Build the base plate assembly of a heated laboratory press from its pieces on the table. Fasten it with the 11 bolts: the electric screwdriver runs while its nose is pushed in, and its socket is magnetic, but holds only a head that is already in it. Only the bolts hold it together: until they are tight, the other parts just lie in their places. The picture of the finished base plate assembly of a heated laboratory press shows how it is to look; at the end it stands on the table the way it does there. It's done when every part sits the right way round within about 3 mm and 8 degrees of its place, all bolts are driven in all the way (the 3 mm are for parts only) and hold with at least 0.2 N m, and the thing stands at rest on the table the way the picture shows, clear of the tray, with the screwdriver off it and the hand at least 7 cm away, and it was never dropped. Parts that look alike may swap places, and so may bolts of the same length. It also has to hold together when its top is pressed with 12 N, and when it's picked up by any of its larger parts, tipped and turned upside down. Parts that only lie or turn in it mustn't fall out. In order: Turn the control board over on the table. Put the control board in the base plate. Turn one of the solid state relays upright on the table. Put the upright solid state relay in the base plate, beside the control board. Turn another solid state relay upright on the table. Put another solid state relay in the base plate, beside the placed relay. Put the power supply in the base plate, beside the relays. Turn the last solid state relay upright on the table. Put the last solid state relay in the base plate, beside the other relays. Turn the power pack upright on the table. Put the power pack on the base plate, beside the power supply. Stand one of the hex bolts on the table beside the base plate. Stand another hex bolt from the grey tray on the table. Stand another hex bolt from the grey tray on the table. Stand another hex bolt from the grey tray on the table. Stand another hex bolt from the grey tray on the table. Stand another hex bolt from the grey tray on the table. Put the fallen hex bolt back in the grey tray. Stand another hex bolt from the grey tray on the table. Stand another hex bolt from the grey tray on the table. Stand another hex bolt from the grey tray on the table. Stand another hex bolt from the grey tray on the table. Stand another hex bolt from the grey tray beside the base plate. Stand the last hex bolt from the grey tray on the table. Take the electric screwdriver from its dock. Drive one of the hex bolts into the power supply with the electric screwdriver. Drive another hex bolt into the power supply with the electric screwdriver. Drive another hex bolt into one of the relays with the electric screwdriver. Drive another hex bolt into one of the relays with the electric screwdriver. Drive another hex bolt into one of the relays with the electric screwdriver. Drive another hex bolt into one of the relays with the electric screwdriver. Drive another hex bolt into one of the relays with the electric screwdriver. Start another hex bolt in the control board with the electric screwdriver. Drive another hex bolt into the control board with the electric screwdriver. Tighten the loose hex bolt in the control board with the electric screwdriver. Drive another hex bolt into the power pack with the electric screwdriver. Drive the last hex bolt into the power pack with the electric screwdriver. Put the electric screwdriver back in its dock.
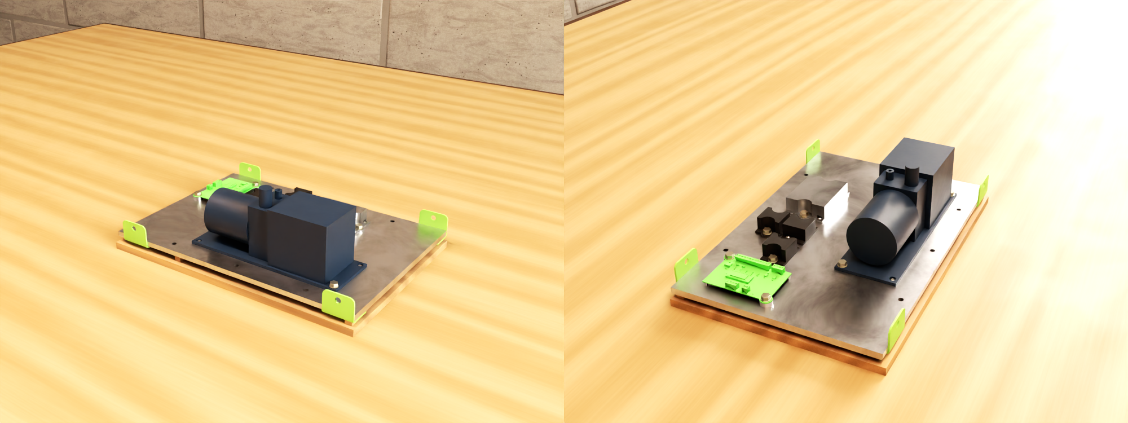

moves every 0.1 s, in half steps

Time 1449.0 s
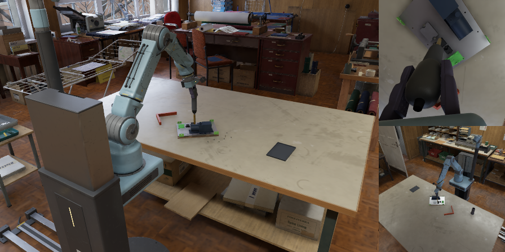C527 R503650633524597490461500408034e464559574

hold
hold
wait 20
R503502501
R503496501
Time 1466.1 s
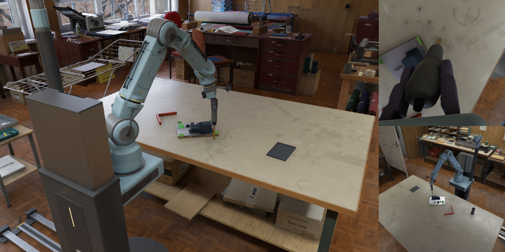C527 R529650594525597496485500401034e472550550

hold
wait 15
R500500500
R500504500
R500506500
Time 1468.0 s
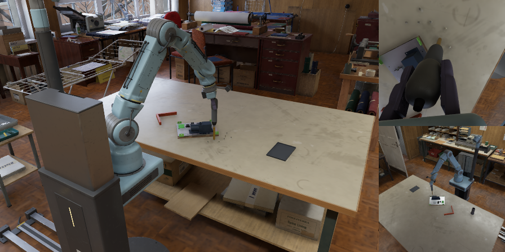C527 R529651594525597496485500401034e472550550

hold
hold
hold
hold
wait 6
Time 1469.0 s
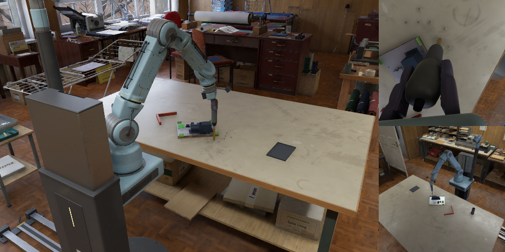C527 R529651594525597496485500401034e473550550

hold
hold
hold
hold
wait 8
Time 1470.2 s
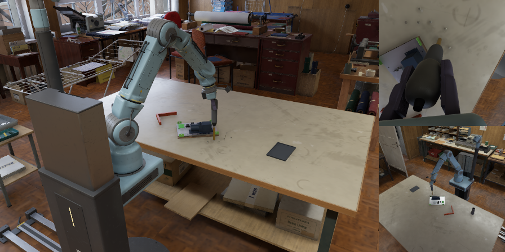C527 R529651594525597496485500401034e473550550

hold
hold
hold
hold
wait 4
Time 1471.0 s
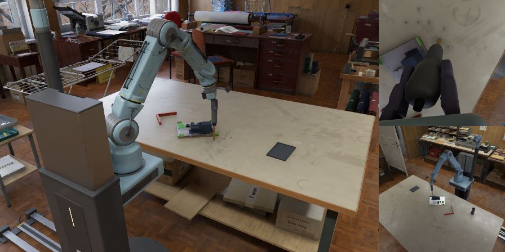C527 R529651594525597496485500401034e473550550

R500494500
R500488500
R498474501
R497458503
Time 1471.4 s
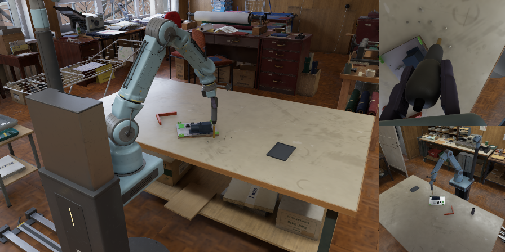C527 R529649594525597496485500401034e472549549

R493440509
R489430517
R481428530
R474432541
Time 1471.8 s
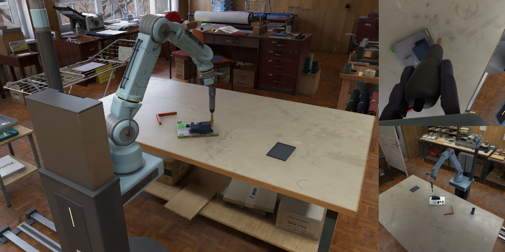C527 R526633600525597496485500401034e466546547

R467442550
R461454557
R455466565
R452480568
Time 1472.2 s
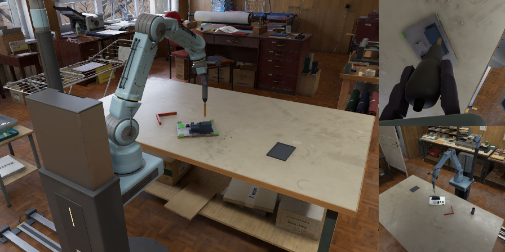C527 R517624613525597496485500401034e462545550

R452494568
R452508568
R454522567
R456536567
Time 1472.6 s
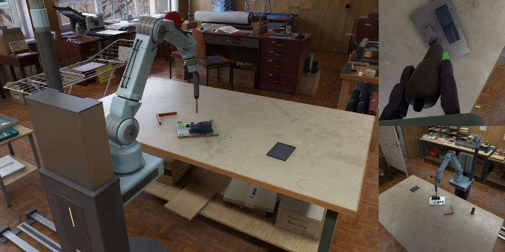C527 R507627628525597496485500401034e461549559

R463550556
R467560546
R475566532
R483564523
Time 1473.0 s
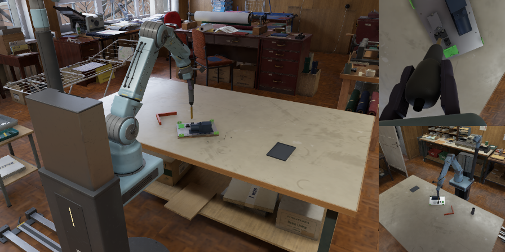C527 R500641637526597496485500401034e462555569

R490548512
R496530506
R498512501
R500502500
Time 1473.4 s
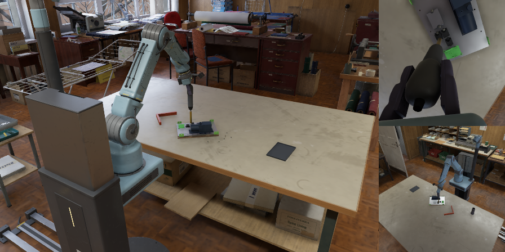C527 R499647638525597496485500401034e463558573

hold
hold
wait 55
R497498499
R496498499
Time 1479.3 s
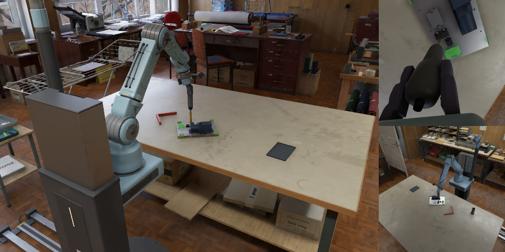C527 R499647638525597496485500401034e463557573

hold
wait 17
R500500500
R500506500e497514499
R500512500
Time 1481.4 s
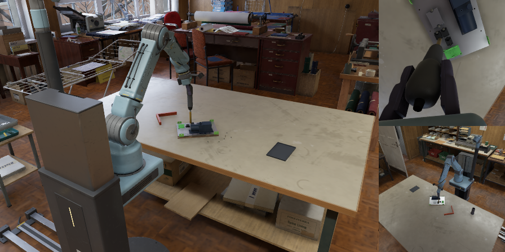C527 R499647638525597496485500401034e463558573

R498508501
hold
hold
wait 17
R500504500
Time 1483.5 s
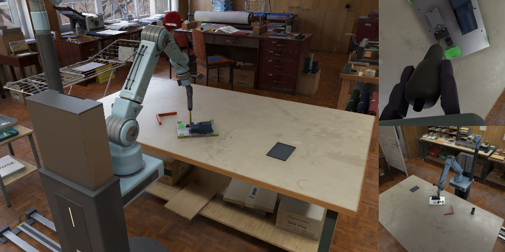C527 R499648638526597496485500401034e463559573

R500506500
R500506500
hold
R500506500
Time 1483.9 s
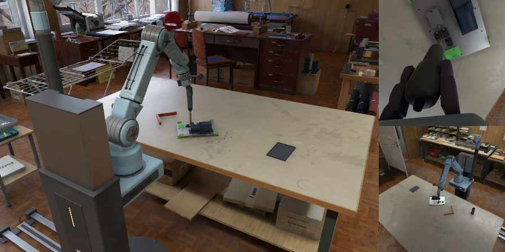C527 R499649638526597496485500401034e463559573

hold
R500506500
hold
R501506502
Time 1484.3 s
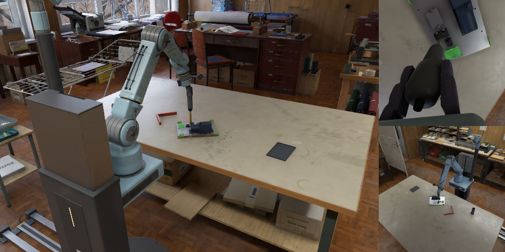C527 R499649638526596496485500401034e463559573

hold
R500506500
hold
hold
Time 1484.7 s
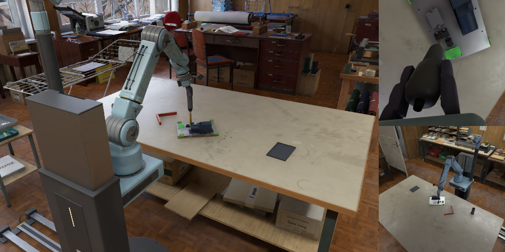C527 R499649638526597496485500401034e463559573

hold
hold
hold
hold
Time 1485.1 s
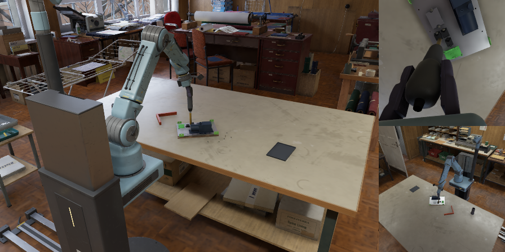C527 R499649638526597496485500401034e463559573

hold
hold
hold
hold
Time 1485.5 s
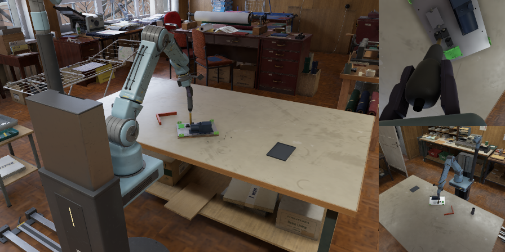C527 R499649638526597496485500401034e463559573

hold
hold
hold
hold
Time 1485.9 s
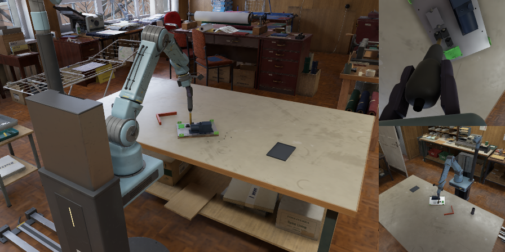C527 R499649638526597496485500401034e463559573

hold
hold
hold
hold
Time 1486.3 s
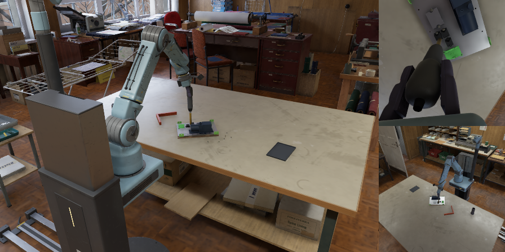C527 R499649638526597496485500401034e463559573

hold
hold
hold
hold
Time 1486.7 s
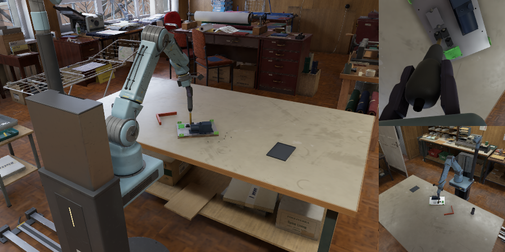C527 R499649638526597496485500401034e463559573

hold
hold
hold
hold
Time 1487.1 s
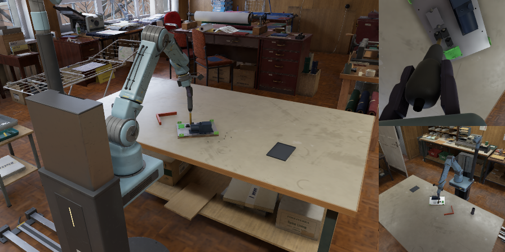C527 R499649638526597496485500401034e463559573

hold
hold
R500506500
hold
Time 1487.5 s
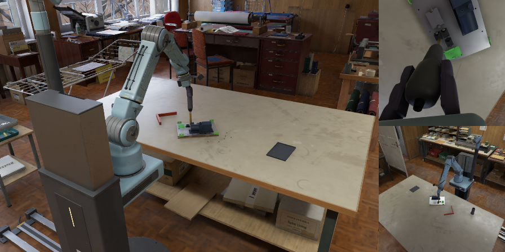C527 R499649638526597496485500401034e463559573

R500508500
hold
hold
hold
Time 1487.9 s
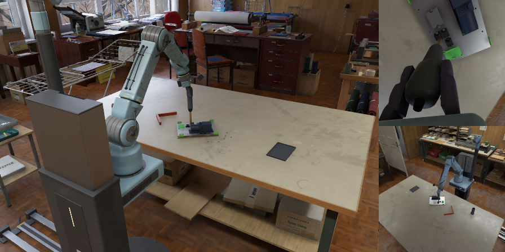C527 R499650638526597496485500401034e463560573

hold
R500508500
hold
hold
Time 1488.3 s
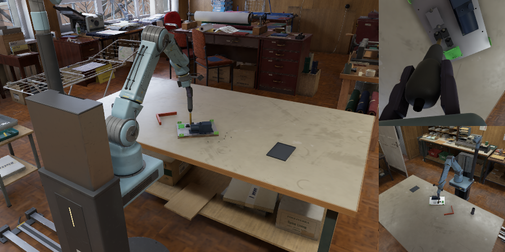C527 R499650638526597496485500401034e463560573

hold
hold
R500508500
hold
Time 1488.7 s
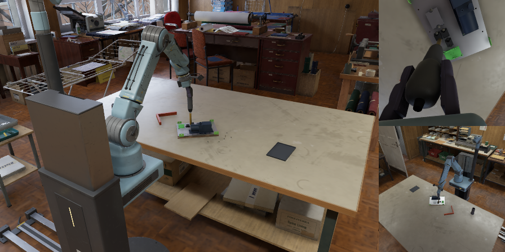C527 R499650638526597496485500401034e463560573

hold
hold
hold
R500508500
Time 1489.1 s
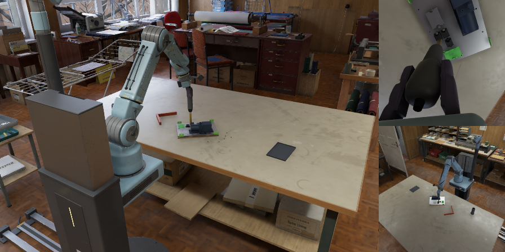C527 R499650638526597497486500401034e463560573

hold
hold
hold
hold
hold
R500508500
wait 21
R500506500
